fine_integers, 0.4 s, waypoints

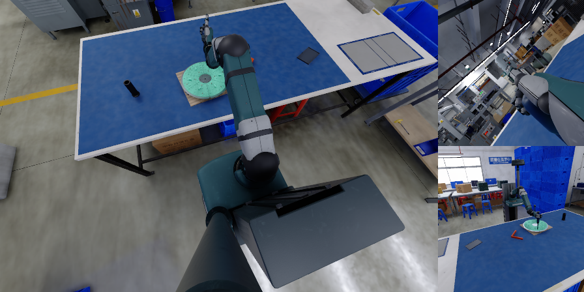R 880 -21 218, 84 55 4, 55 -84 4, 0, tips 66 95 80, 22 42 75, 5 42 77. Base. Camera -8 155 733, 34 -12 -93, -33 -95 0
88010,-2139,21809,-18577,-5964,-19498,0,6575,9500,7951,2171,4240,7531,529,4229,7683,0,0,0

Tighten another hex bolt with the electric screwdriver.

87979,-2226,21128,-18477,-5910,-19547,0,6348,9585,7957,2198,4263,7002,463,4342,7065,-1,0,-3
